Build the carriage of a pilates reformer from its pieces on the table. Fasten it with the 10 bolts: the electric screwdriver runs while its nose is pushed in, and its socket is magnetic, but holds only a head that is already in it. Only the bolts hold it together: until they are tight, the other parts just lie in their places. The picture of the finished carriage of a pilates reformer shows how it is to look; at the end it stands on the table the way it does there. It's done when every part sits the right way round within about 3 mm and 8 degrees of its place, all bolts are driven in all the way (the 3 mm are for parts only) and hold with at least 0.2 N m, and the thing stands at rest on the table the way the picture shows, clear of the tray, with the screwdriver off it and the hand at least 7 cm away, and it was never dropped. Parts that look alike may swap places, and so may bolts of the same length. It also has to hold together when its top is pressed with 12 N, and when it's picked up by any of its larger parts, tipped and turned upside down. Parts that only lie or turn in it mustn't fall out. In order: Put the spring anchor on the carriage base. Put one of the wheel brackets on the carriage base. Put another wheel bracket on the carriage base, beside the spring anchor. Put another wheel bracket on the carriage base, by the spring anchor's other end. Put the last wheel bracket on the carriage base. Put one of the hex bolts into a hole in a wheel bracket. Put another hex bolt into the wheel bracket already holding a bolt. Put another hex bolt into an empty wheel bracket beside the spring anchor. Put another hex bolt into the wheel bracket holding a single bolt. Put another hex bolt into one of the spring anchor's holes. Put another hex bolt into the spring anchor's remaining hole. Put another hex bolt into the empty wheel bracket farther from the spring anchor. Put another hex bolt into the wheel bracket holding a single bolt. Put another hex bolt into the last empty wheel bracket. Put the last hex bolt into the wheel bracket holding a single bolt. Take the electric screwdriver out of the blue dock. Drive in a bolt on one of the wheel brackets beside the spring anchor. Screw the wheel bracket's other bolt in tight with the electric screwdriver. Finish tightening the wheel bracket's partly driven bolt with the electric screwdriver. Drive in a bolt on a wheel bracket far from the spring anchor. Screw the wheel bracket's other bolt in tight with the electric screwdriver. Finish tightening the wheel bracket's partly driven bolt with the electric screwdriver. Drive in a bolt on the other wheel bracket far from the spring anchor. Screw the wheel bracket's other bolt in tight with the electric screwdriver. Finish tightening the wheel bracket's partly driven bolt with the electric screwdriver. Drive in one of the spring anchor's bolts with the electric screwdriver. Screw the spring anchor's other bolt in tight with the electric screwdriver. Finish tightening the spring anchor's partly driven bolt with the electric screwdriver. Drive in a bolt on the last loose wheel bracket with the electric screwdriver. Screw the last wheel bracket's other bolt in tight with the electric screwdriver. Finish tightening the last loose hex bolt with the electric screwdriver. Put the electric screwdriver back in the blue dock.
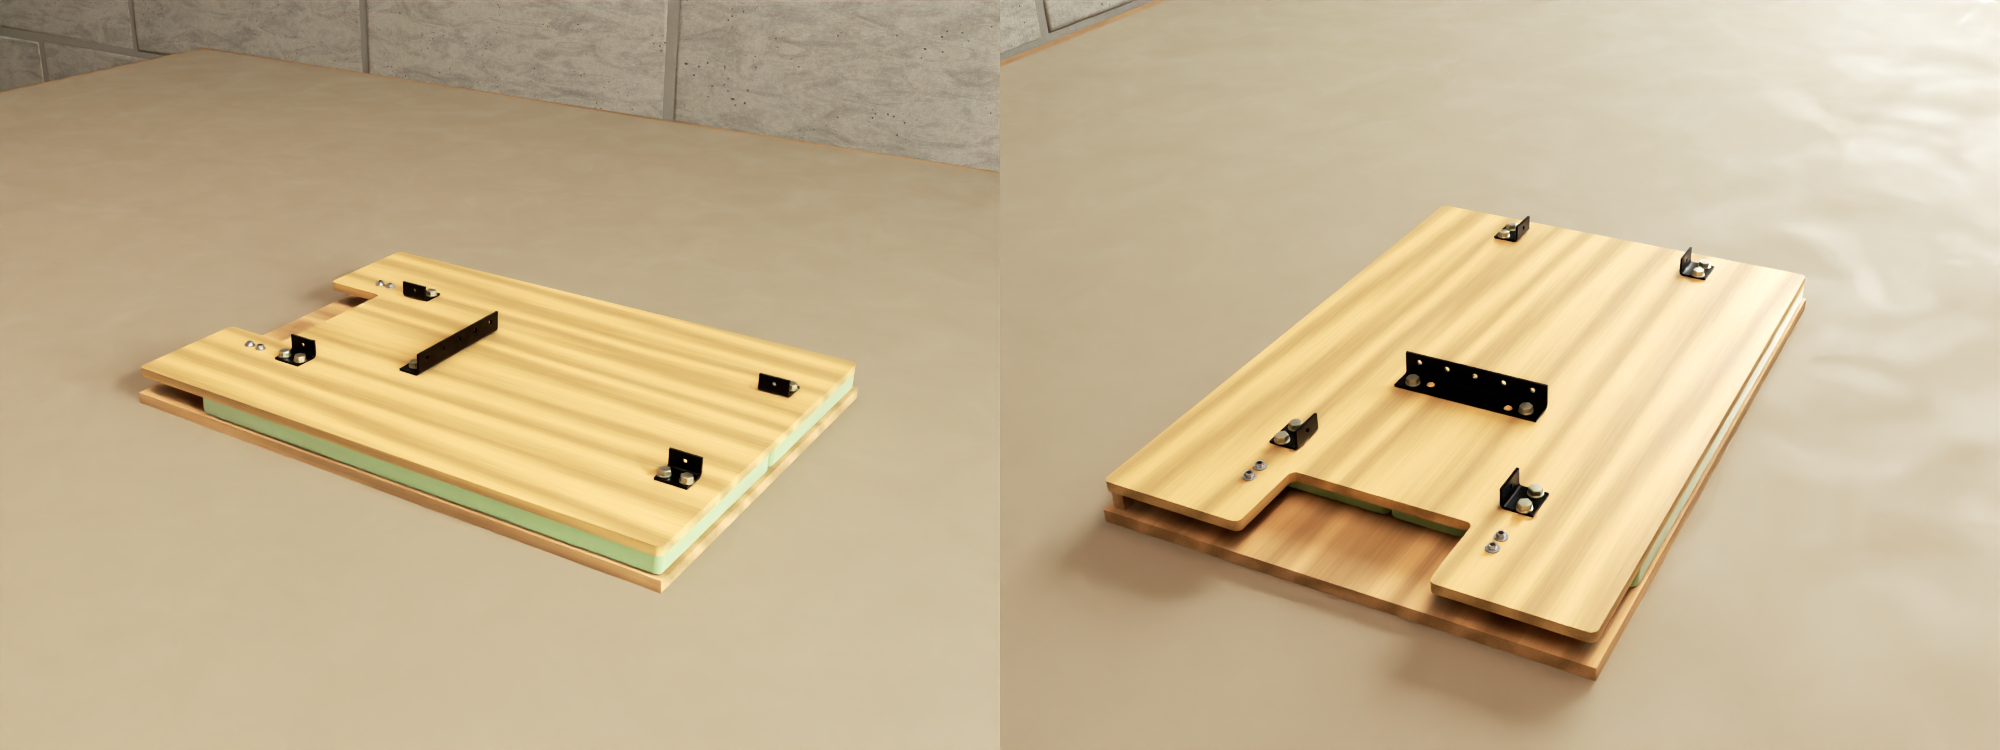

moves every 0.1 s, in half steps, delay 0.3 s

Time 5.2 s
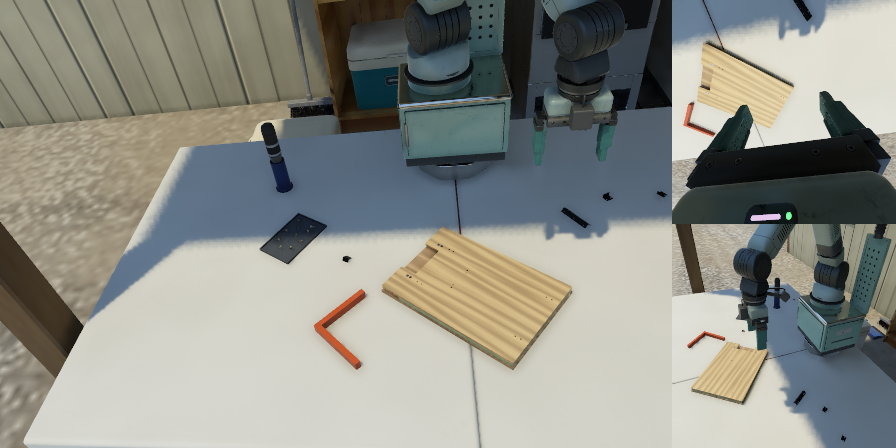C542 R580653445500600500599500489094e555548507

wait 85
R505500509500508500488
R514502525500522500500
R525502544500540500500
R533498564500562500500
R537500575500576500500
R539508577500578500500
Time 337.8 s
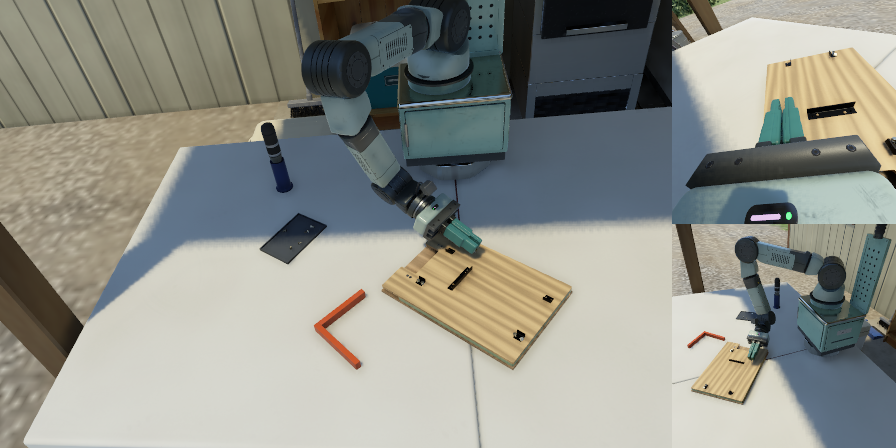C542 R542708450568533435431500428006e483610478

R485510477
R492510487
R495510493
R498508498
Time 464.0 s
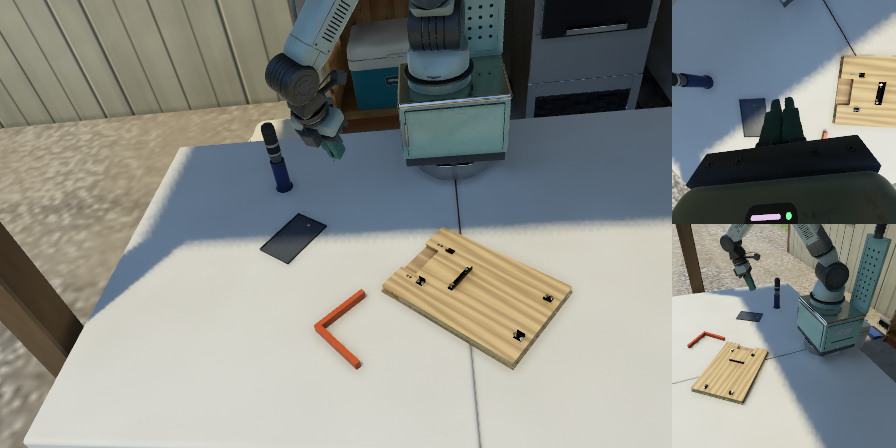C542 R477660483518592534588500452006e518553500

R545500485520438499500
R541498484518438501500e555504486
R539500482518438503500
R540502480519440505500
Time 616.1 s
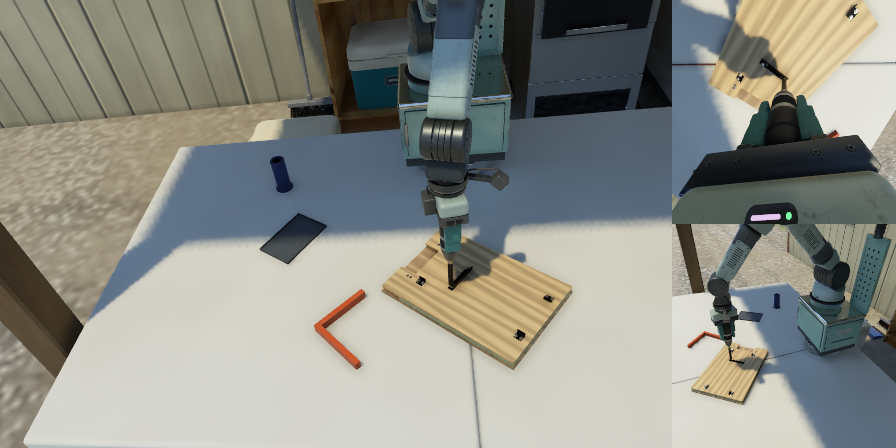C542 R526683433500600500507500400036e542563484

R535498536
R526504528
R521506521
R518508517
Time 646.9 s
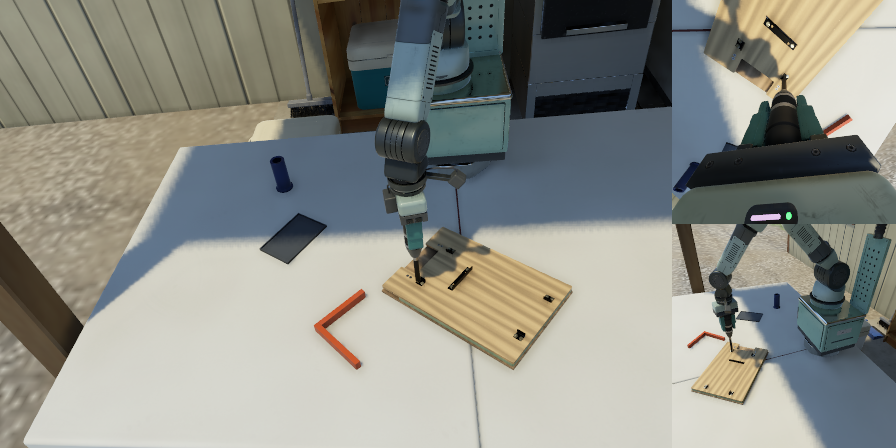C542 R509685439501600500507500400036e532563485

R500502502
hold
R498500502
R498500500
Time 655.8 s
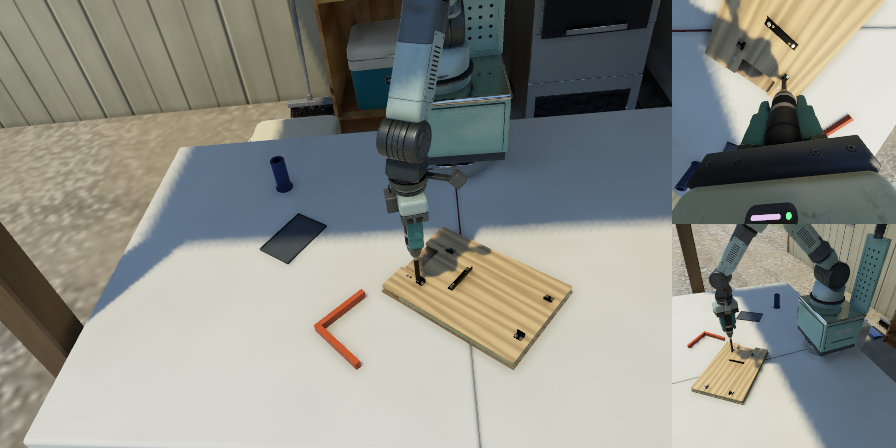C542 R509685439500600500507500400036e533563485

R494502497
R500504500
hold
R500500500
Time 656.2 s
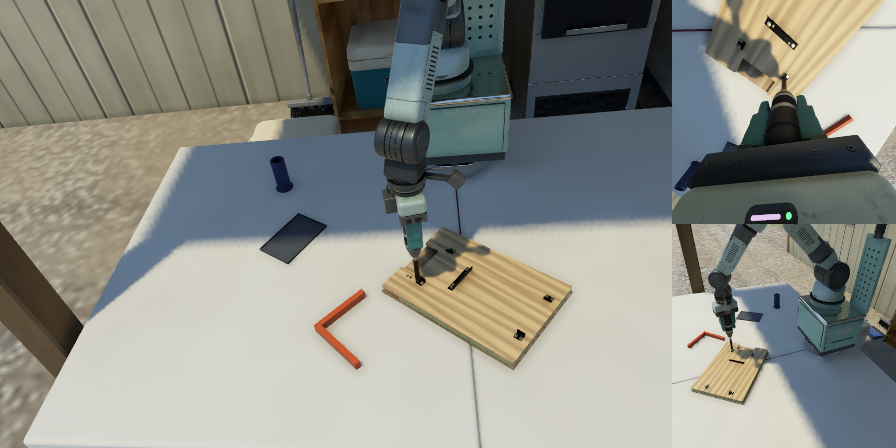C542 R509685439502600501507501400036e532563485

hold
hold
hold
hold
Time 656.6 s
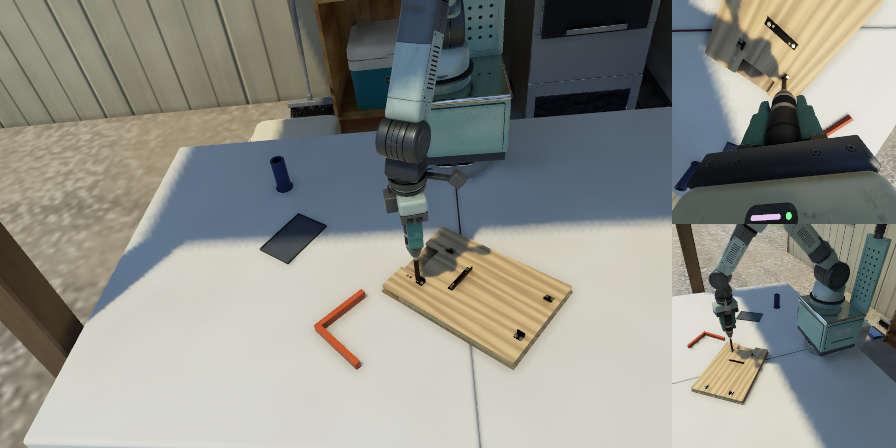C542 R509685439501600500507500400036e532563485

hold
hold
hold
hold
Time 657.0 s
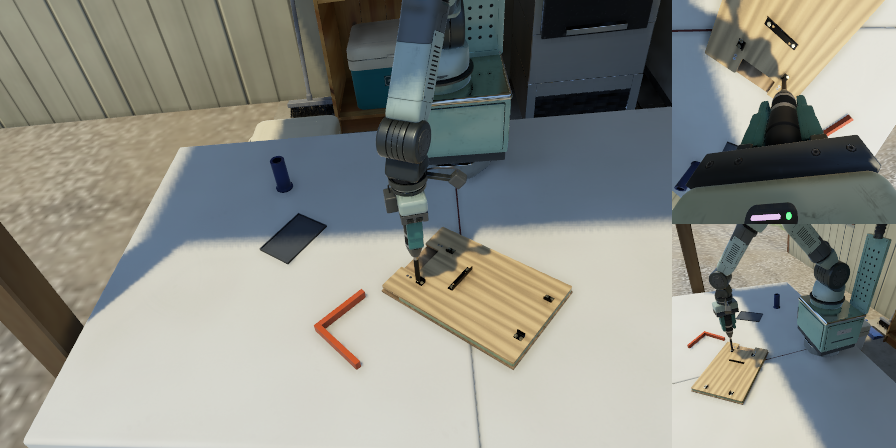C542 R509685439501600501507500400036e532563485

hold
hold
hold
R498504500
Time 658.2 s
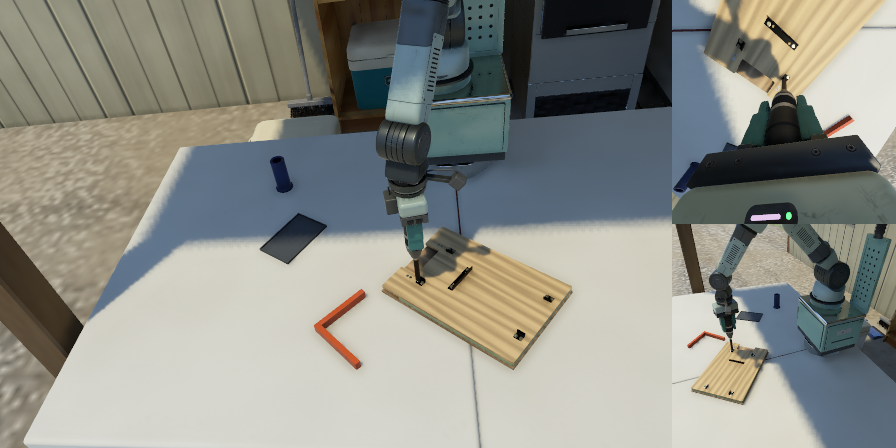C542 R509686439501600501507501400036e532564484

hold
hold
hold
hold
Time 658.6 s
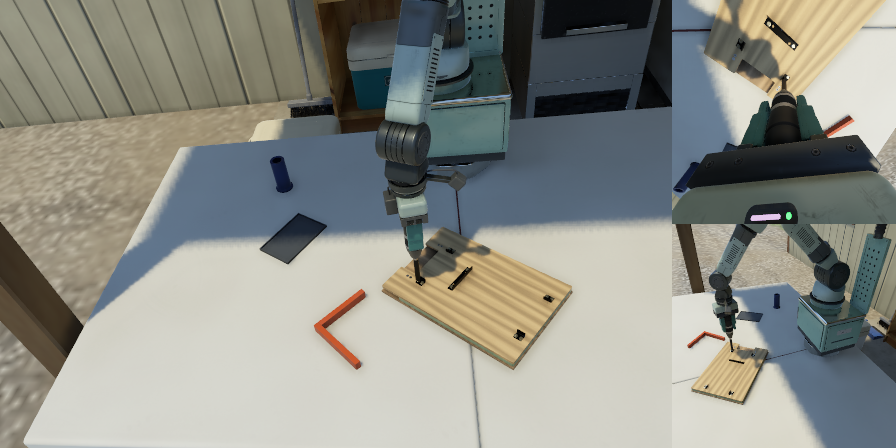C542 R509686439501600501507501400036e532564484

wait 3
R498504500
R498500500
R498498500
hold
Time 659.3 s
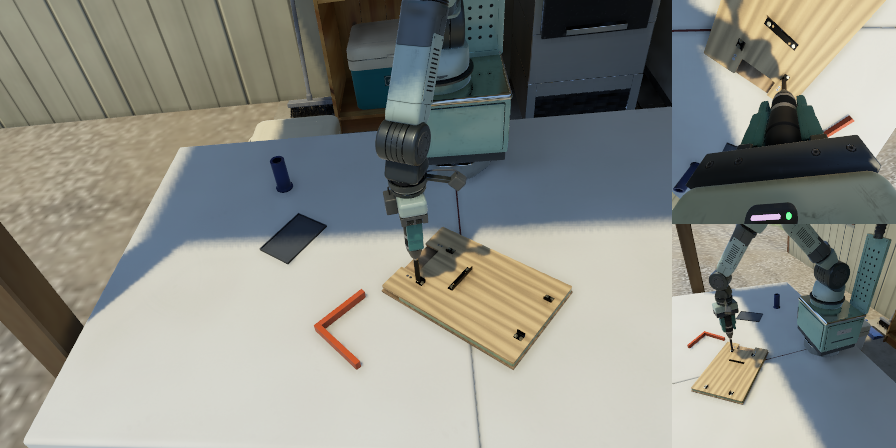C542 R509686439501600501507501400036e532564484

hold
hold
hold
hold
hold
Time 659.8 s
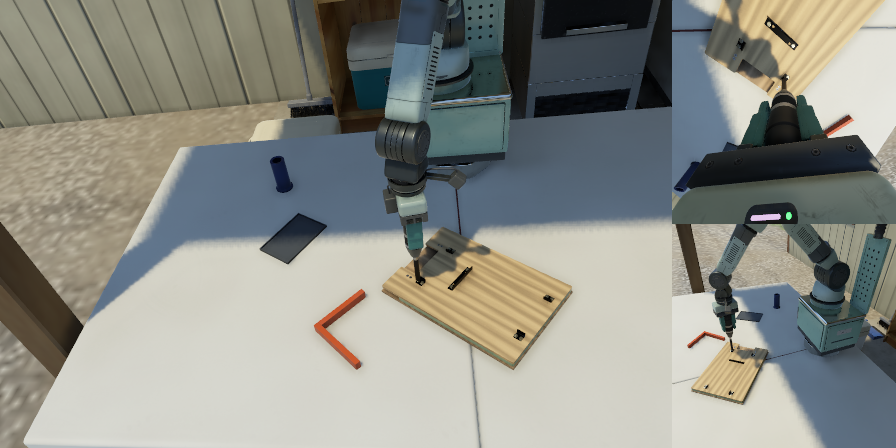C542 R509685439501600501507500400036e532563485

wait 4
R498500500
R498498500
R500498502
R501500506
R503500505
R504502499
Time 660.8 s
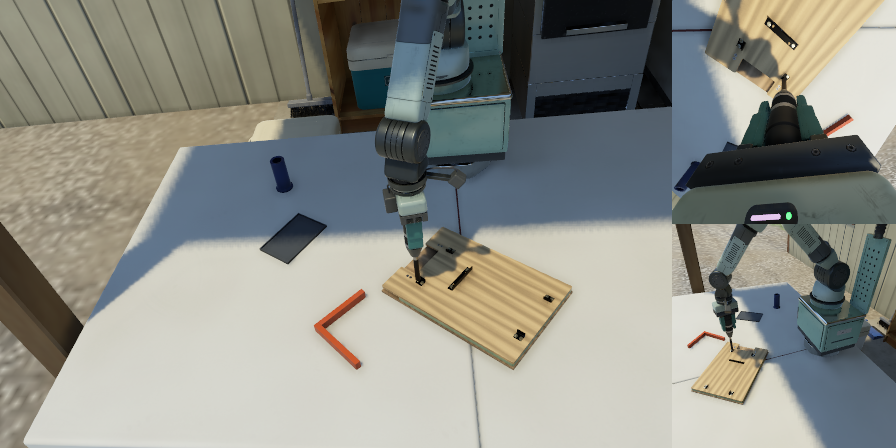C542 R509685439501600500507500400036e532563485

R505500497
R505498495
R502500498
R500502502
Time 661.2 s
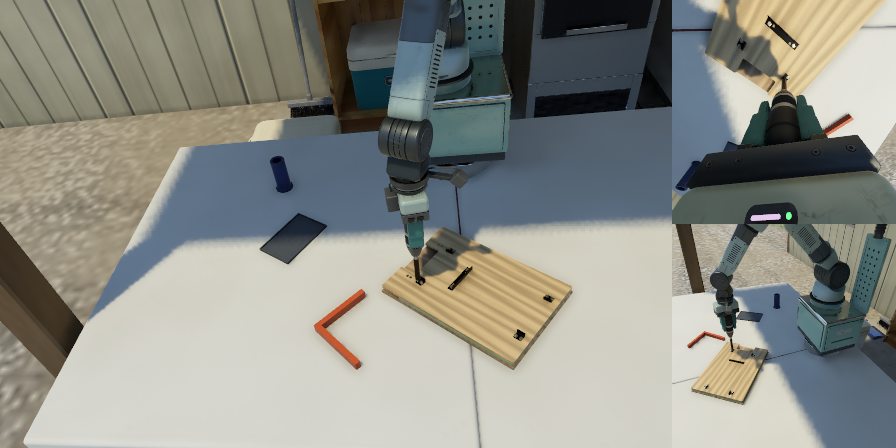C542 R510685440499600501507501400036e534563485

R496504501
R492504499
hold
R498502498
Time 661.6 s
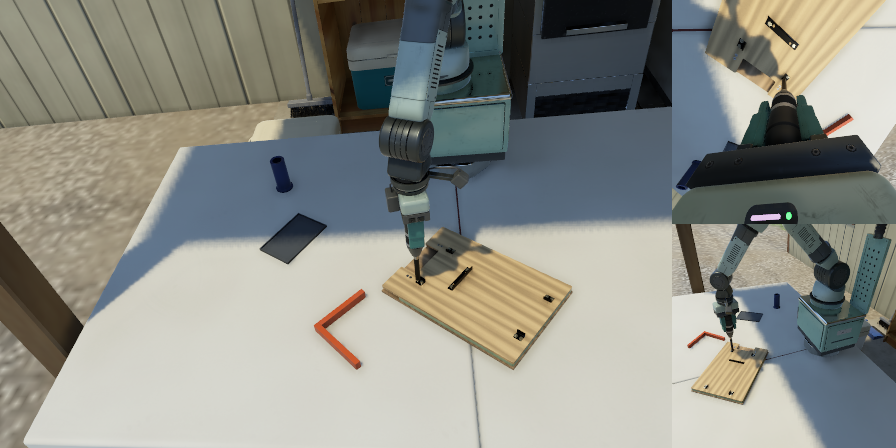C542 R510685440500600500507500400036e534563485

R498502498
R496500497
R495500495
R495500493
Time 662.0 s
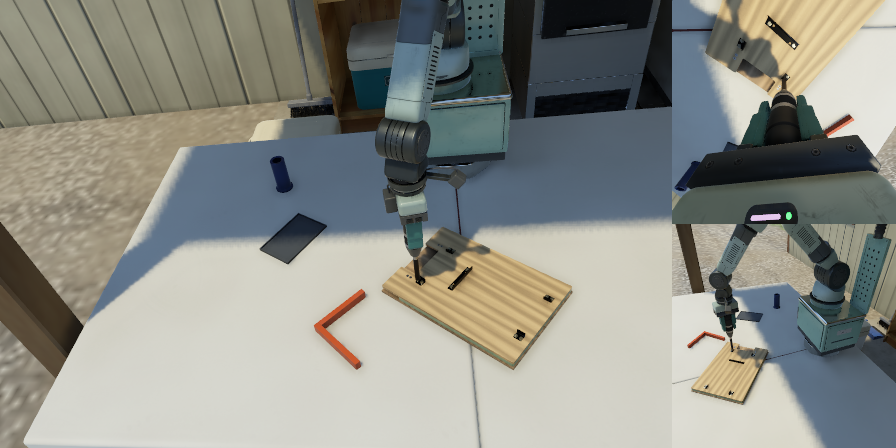C542 R509685439501600501507501400036e532563485

R496502497
R500504502
R502502502
hold
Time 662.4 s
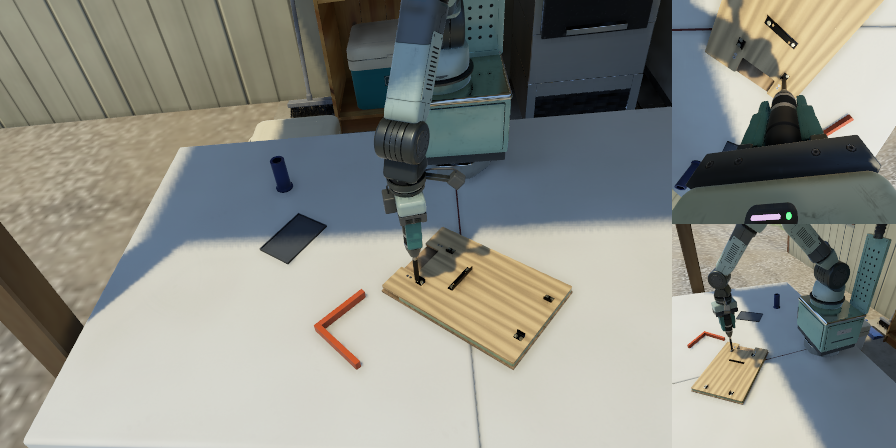C542 R509685439501600501507501400036e532563484

hold
R500502500
hold
hold
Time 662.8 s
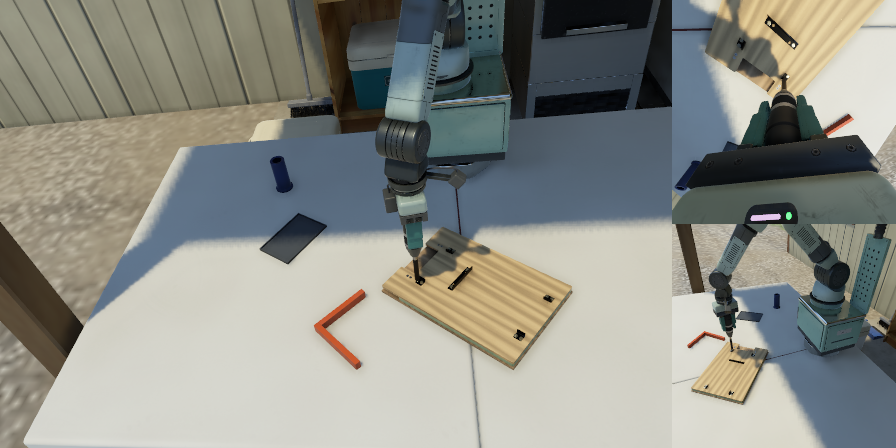C542 R509685439501600501507501400036e532563485

hold
hold
hold
hold
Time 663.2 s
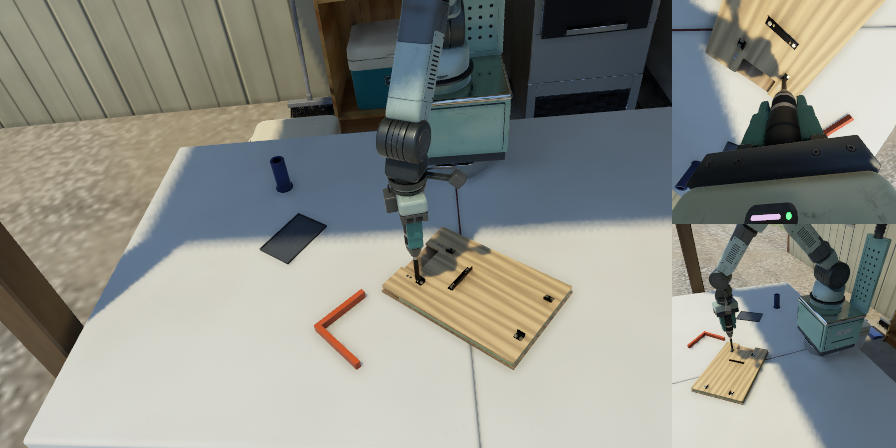C542 R509685440501600501507501400036e533563485

hold
hold
hold
R498500498
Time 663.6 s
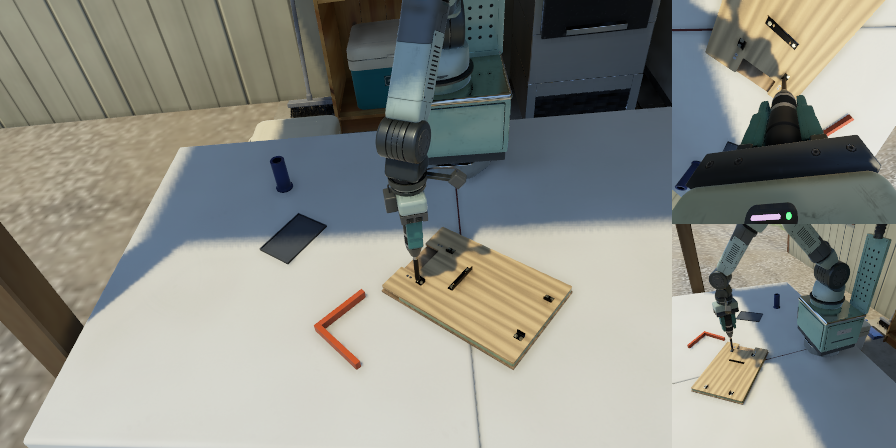C542 R509685440501600501507501400036e533563485

R499498496
R502498498
R505498505
R503500505
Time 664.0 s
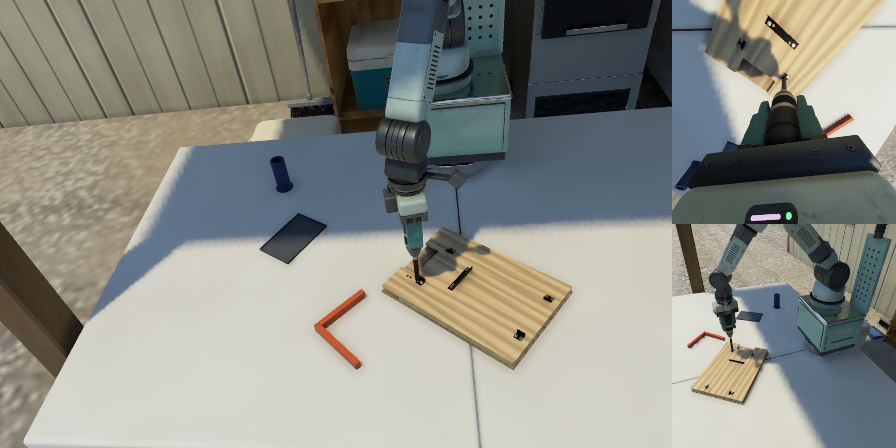C542 R509685439501600501507501400036e533563485

R497502504
hold
R496498501
R498500502
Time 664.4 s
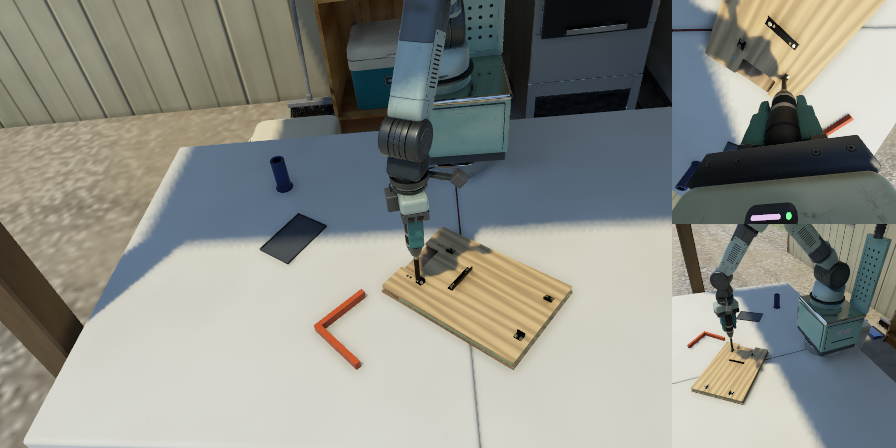C542 R509685440500600500507500400036e533563485

R502502502
R502504498
R501504492
hold
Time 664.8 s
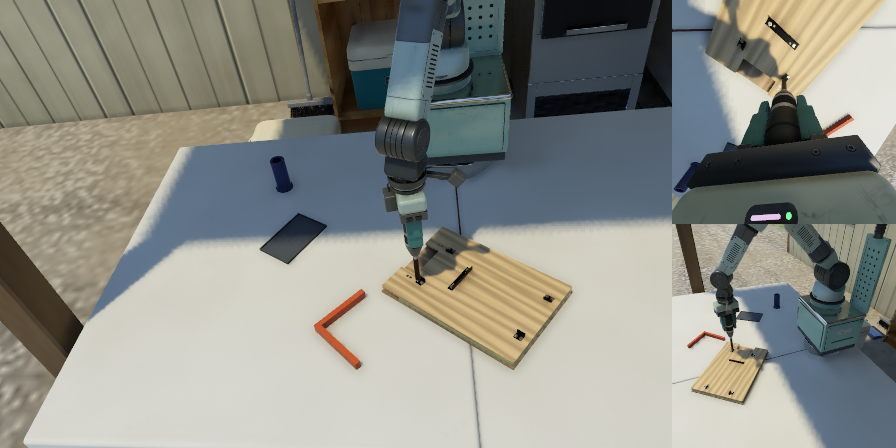C542 R509685440501600500507499400036e532563485

hold
R499502496
R497500493
R497500491
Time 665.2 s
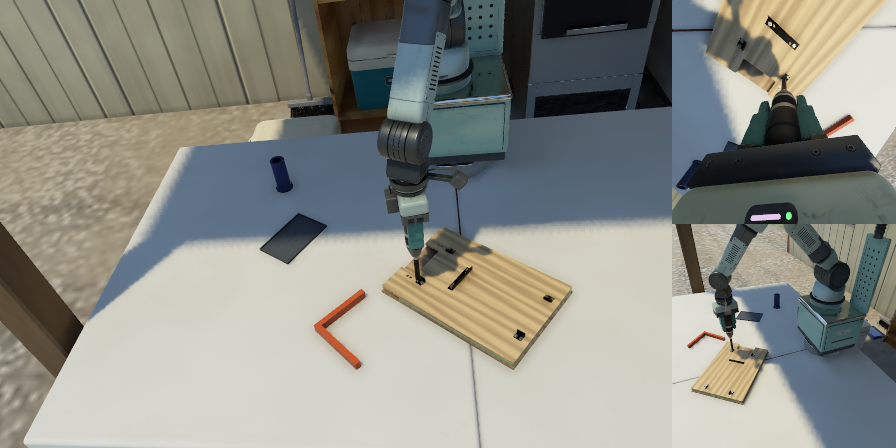C542 R509685439500600501507501400036e533564484

R497500491
R498502498
R502502502
R502500502
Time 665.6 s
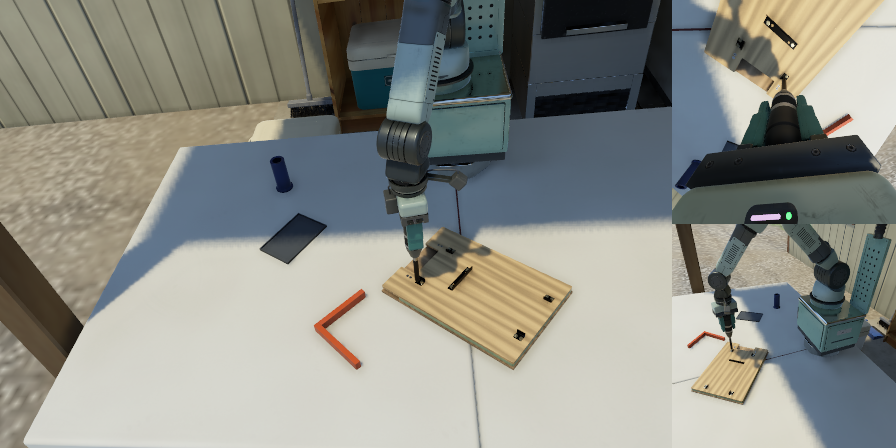C542 R509685438500600501507501400036e533564484

R502500502
R500498502
hold
hold
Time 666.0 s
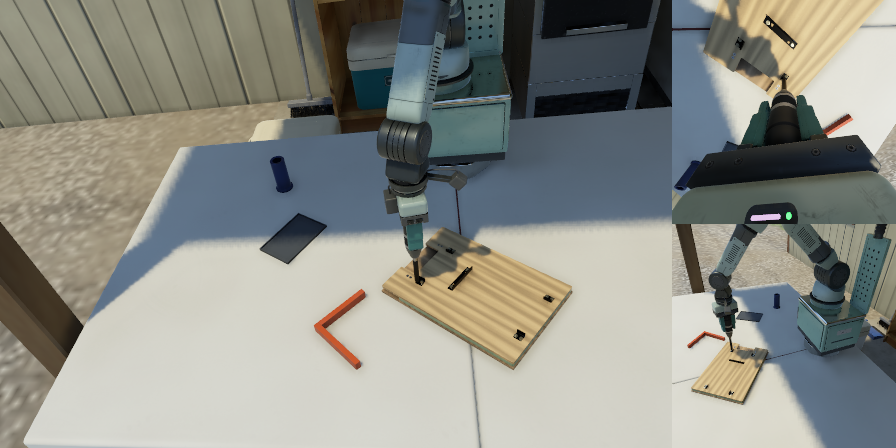C542 R509685439500600500507500400036e533564484

hold
hold
hold
hold
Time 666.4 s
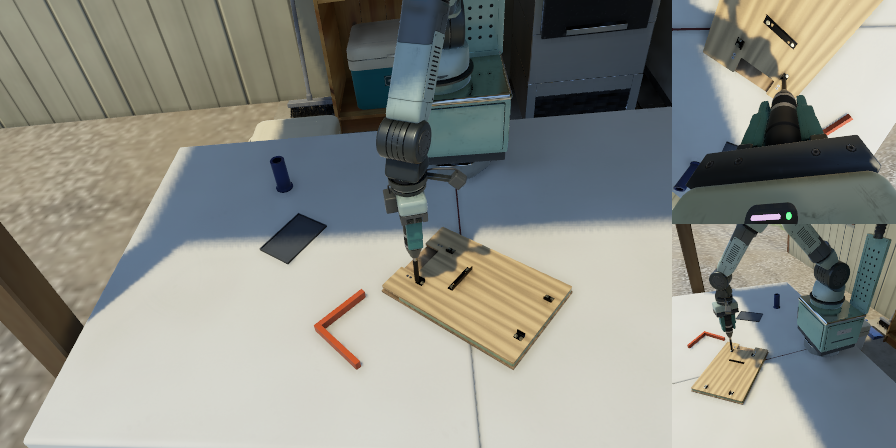C542 R509685439500600500507500400036e533563485

hold
hold
hold
hold
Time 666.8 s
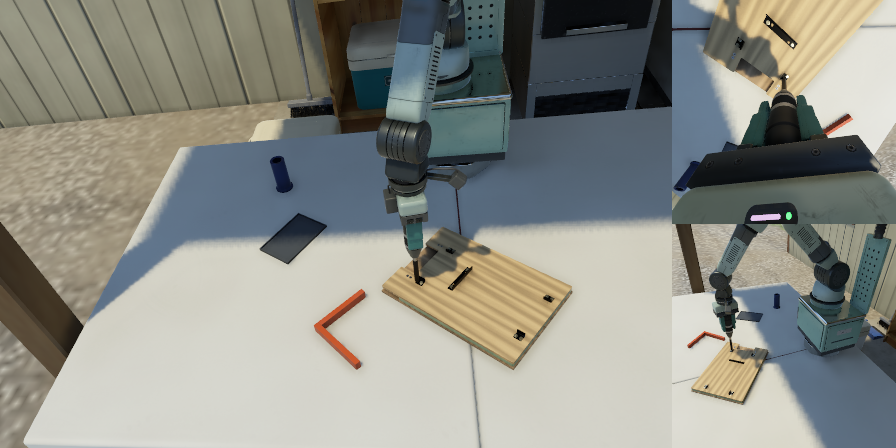C542 R509685439500600500507500400036e533563485

hold
R500502500
R502504500
R502506500
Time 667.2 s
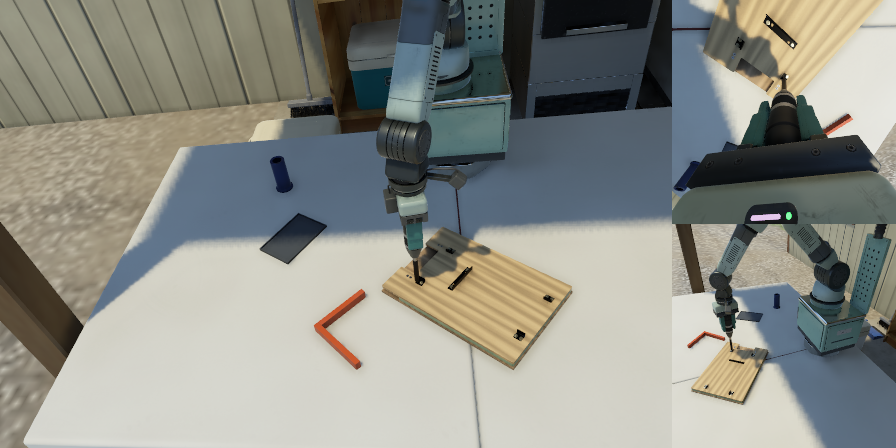C542 R509685439500600500507500400036e533563485

R500506500
R500506500
R500508500
hold
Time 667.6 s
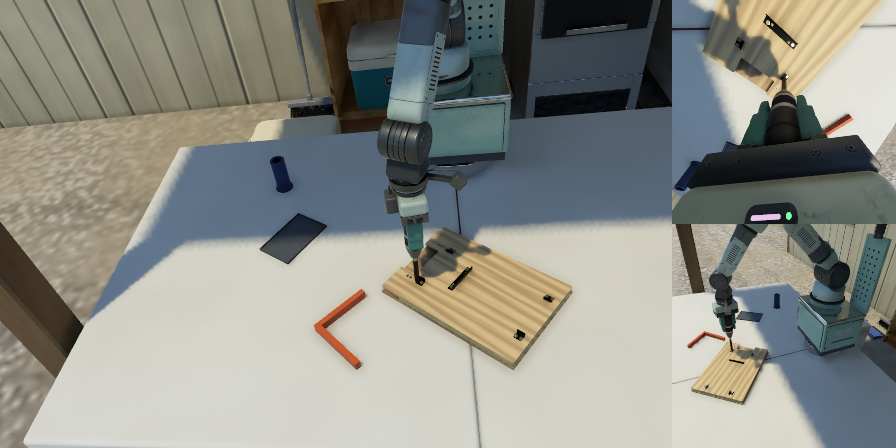C542 R509686439500600500507500400036e533563484

hold
hold
hold
hold
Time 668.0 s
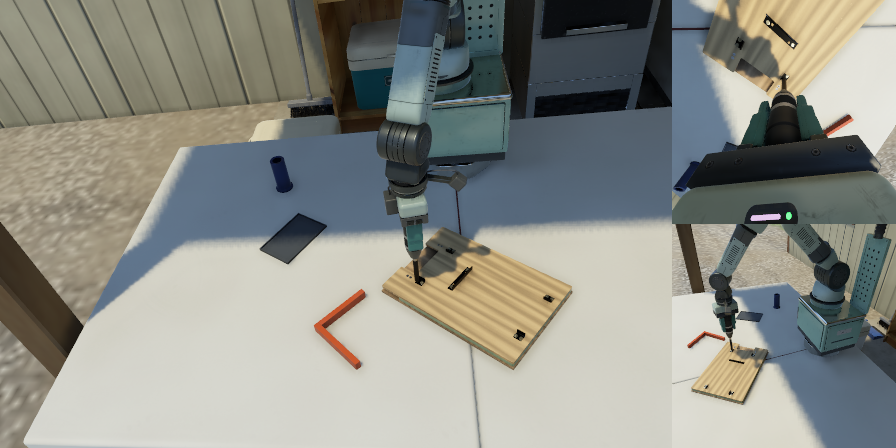C542 R509686439500600500507500400036e533564484

hold
hold
hold
hold
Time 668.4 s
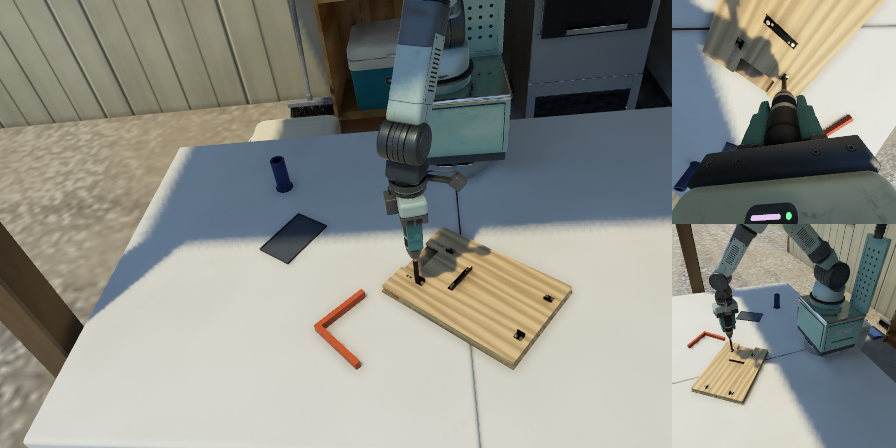C542 R509686439500600500507500400036e533564484

hold
R500500502
R500496502
R500498502
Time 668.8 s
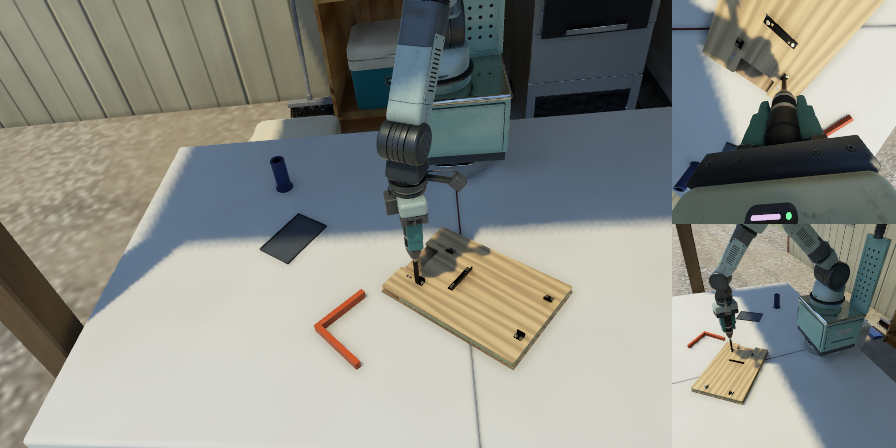C542 R509686439500600500507500400036e533564484

hold
hold
hold
hold
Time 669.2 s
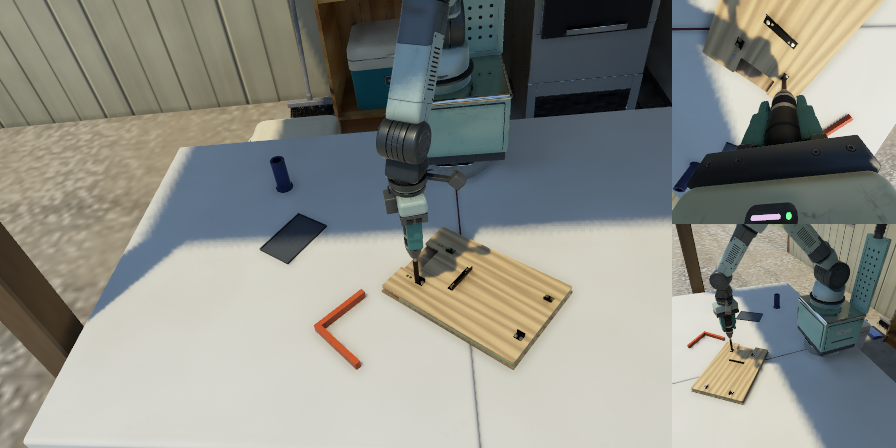C542 R509686439500600500507500400036e532563484

hold
hold
hold
hold
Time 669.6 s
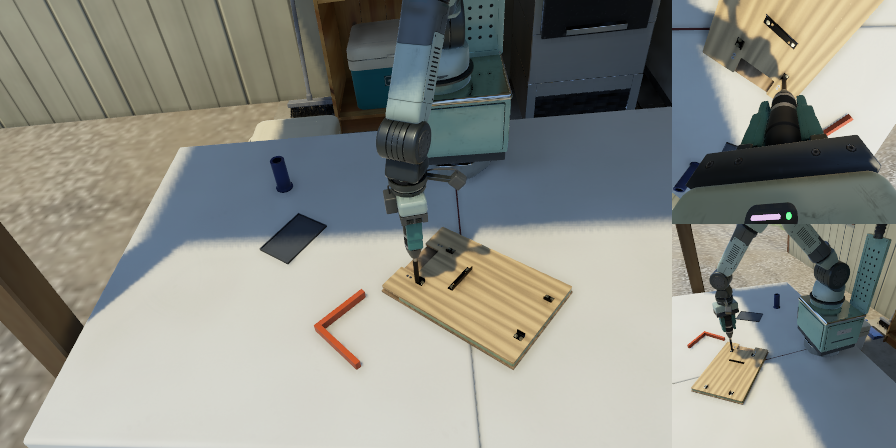C542 R509686439500600500507500400036e532563485

hold
hold
R500490502
R500480502
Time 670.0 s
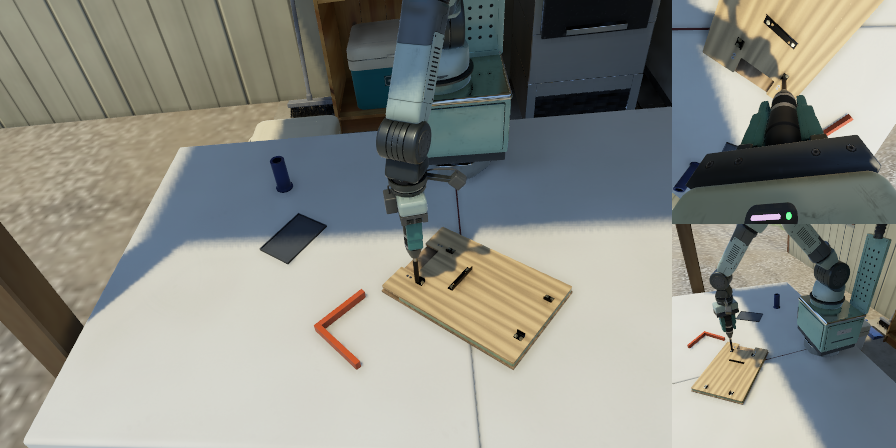C542 R509686439500600500507500400036e532563485

R500478502
R500488500
R505498495
R510504485
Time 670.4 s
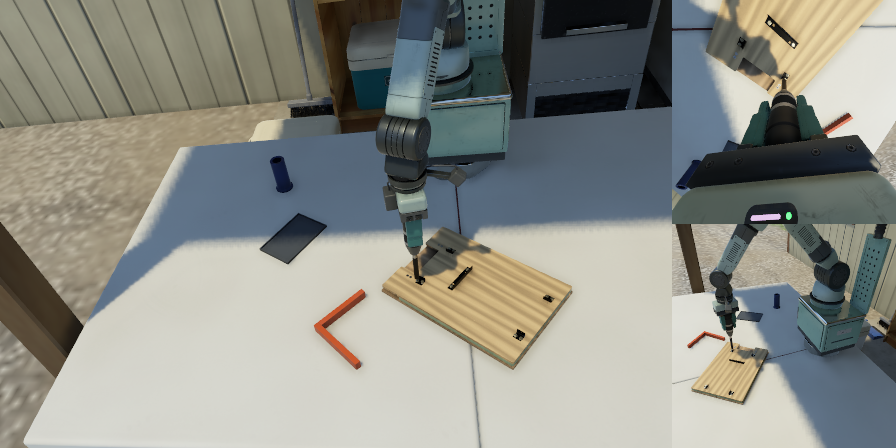C542 R509683440500600500507500400036e533562486

R510506485
R505506493
R503504496
R500504498
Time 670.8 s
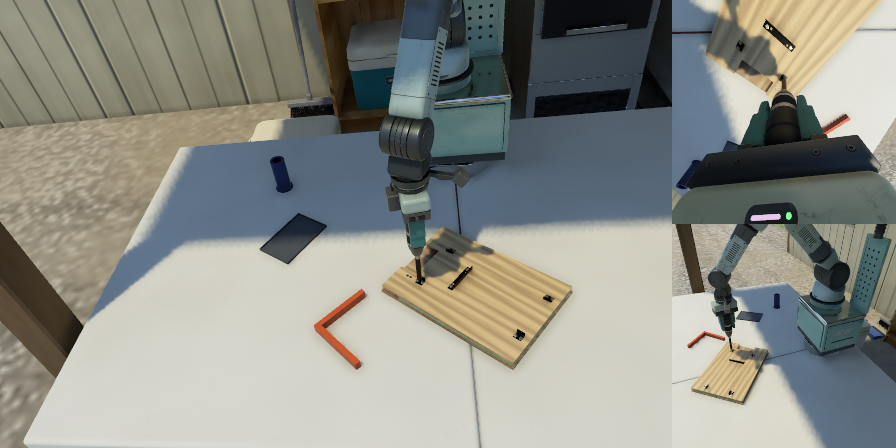C542 R510684438500600500507500400036e534563485

R502502498
R506498499
R508500501
R505504505
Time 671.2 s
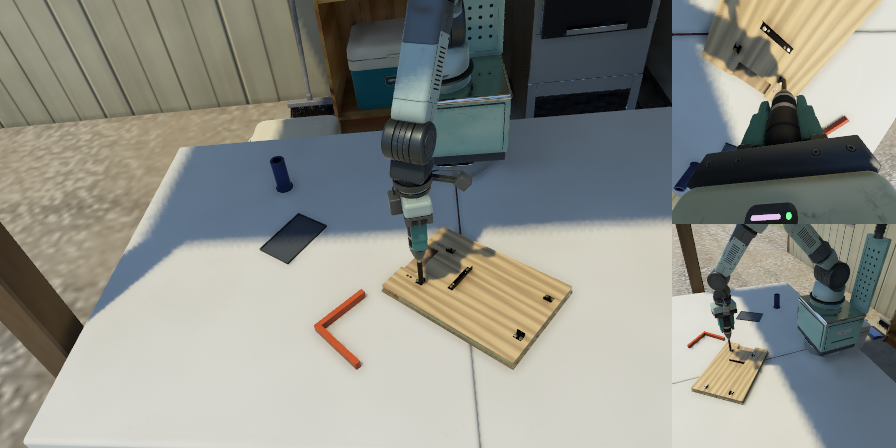C542 R511685437500600500507500400036e534564484

R501502506
R497500506
R500500502
R503502496
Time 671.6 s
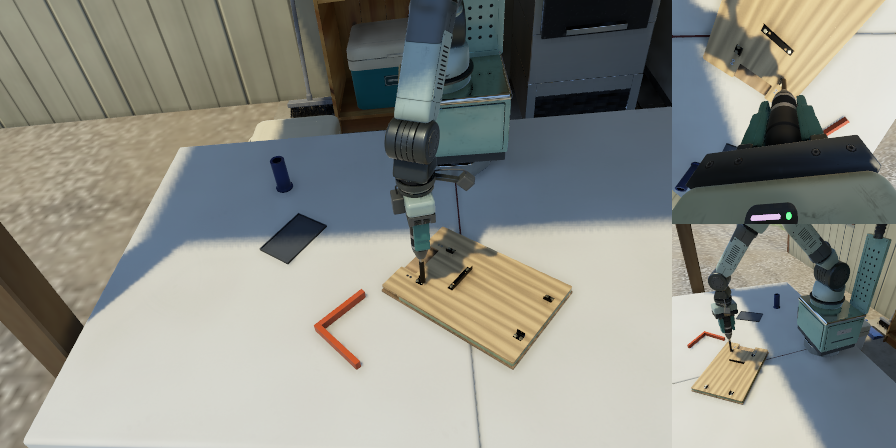C542 R512685438500600500507500400036e535564484

R501504494
R495504493
R493502495
R496500497
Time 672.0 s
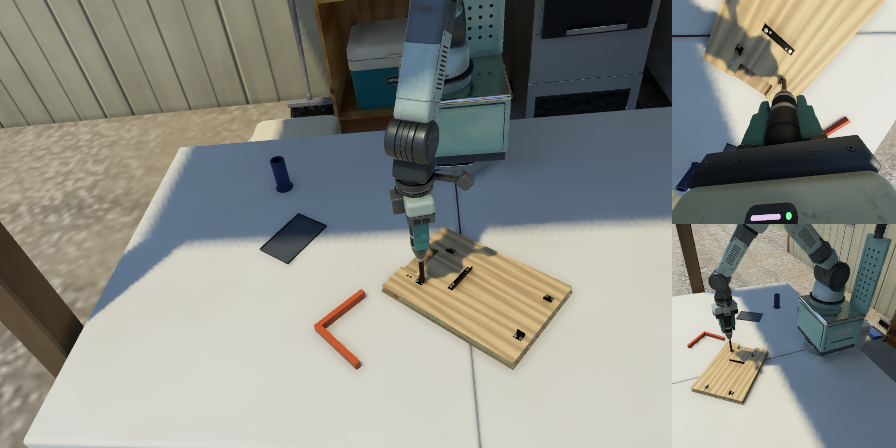C542 R512685438499600501507501400036e535563484

hold
R496498497
R492498497
R492498499
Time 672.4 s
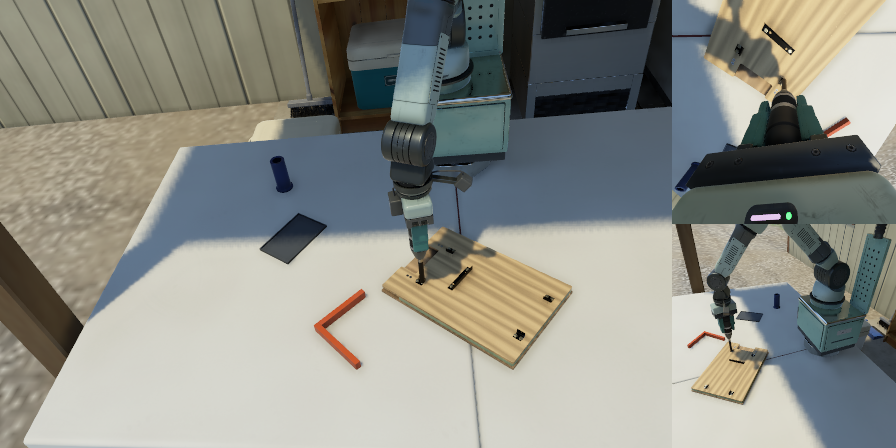C542 R511685437501600501507501400036e534564484

R496500499
R502502500
R504502501
R504502501
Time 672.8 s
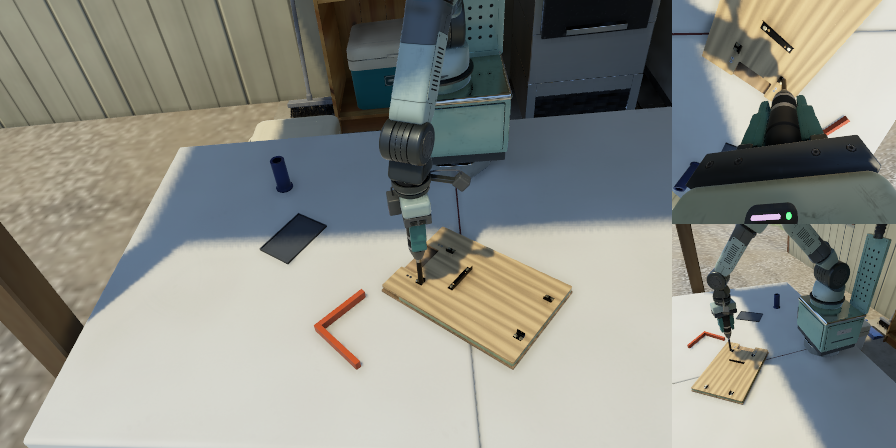C542 R510685437501600500507500400036e533564484

hold
hold
R500500500
hold
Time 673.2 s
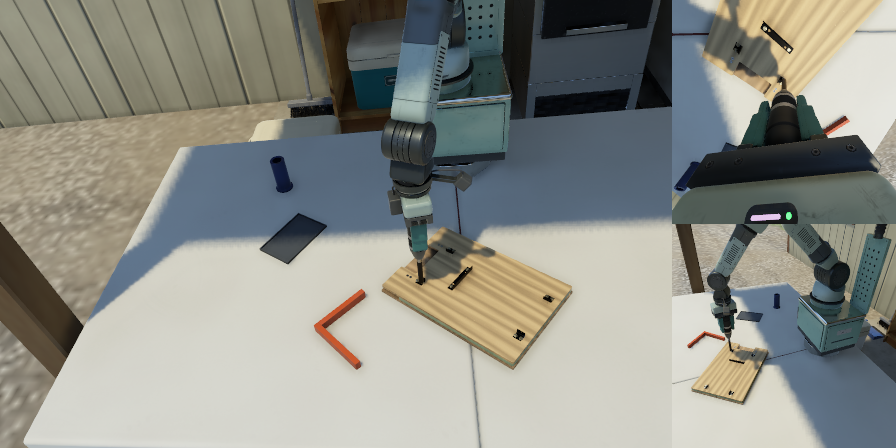C542 R511685437500600500507500400036e534564484

hold
hold
hold
hold
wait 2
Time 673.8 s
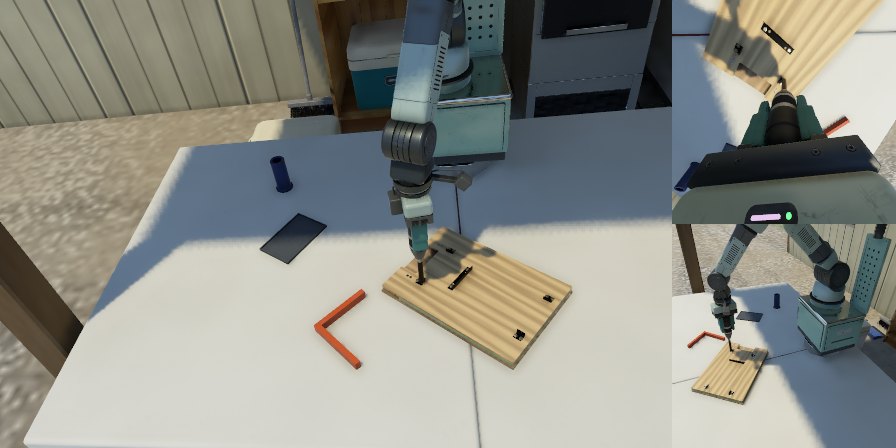C542 R511685437500600500507500400036e534564484

hold
R498500502
R500498502
R502498502
R506498501
R504500499
R501502494
R499498494
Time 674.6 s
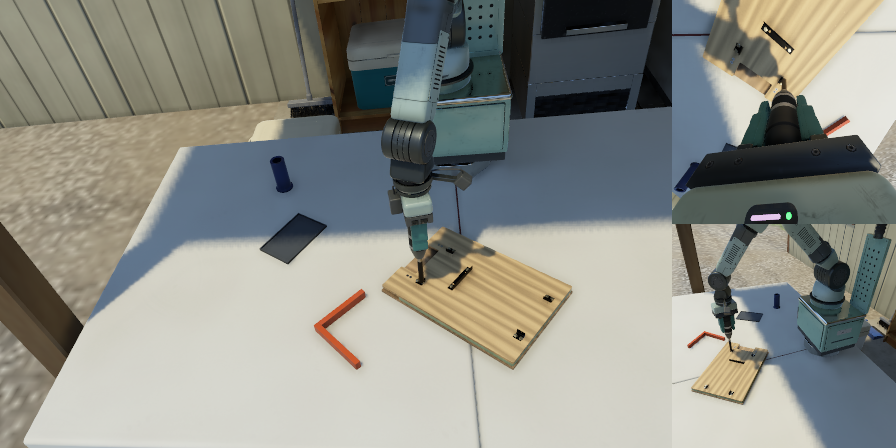C542 R511685438500600500507500400036e534563484

R499496494
R500500498
R502502500
R497504504
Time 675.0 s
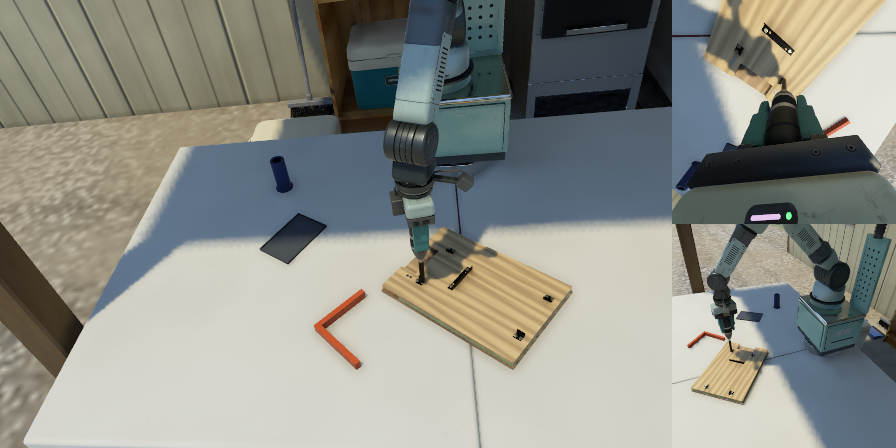C542 R512685437500600501507501400036e535564484

R493502503
hold
R498502498
R498502500
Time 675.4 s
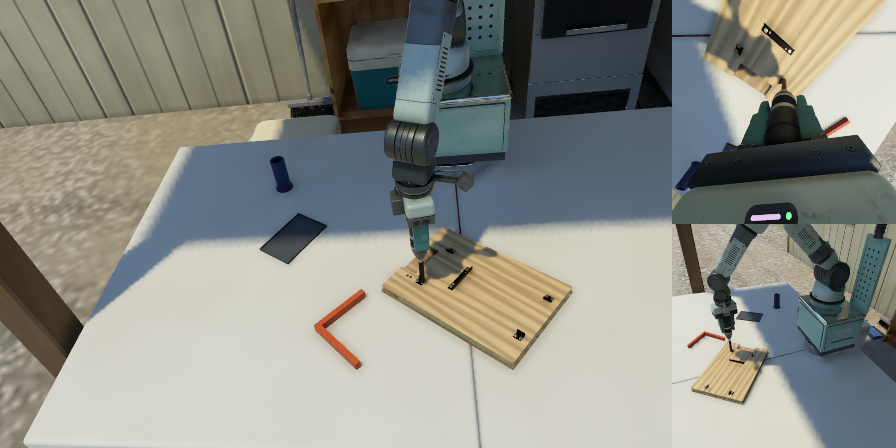C542 R512685437500600501507501400036e535564484

R496502501
R492500501
R492500501
R496502501
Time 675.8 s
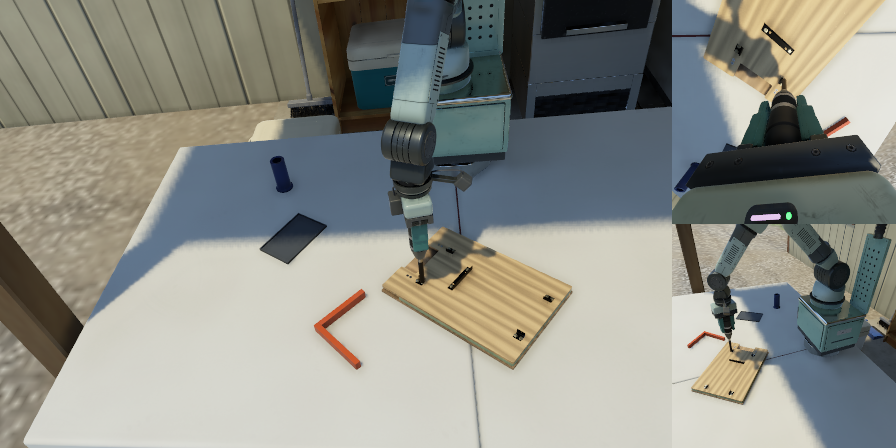C542 R511685437501600501507501400036e534564484

R502504500
hold
hold
hold
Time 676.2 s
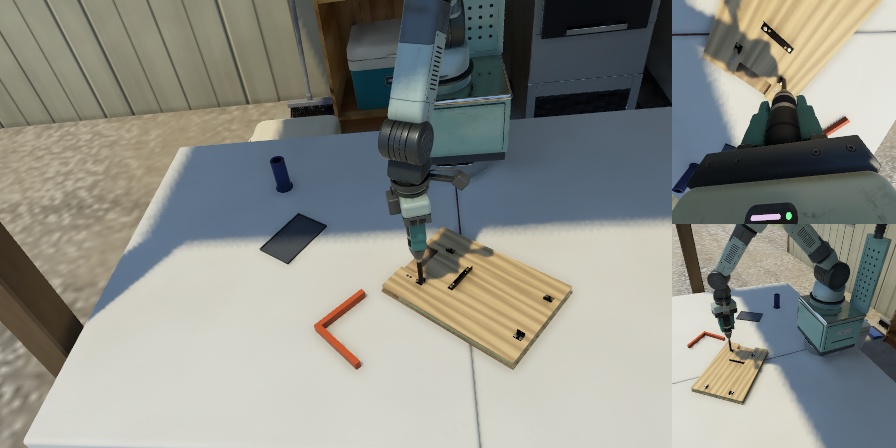C542 R511685437502600500507500400036e533564484

hold
hold
hold
R500502500
